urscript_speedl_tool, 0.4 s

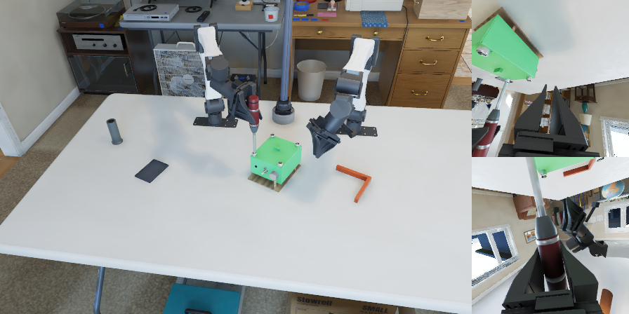R 30 719 1061, 74 25 -63, 65 0 76, 33. L 230 818 988, -61 76 -22, 33 0 -94, 14. Camera 979, -3 64 77, 100 5 0

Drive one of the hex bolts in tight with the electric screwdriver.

speedl(in_tool([0.000, 0.000, 0.000, 0.00, 0.00, 0.00]), a=5) # right
rq_move(175) # right
speedl(in_tool([0.000, 0.000, 0.000, 0.00, 0.00, 0.00]), a=5) # left
rq_move(207) # left
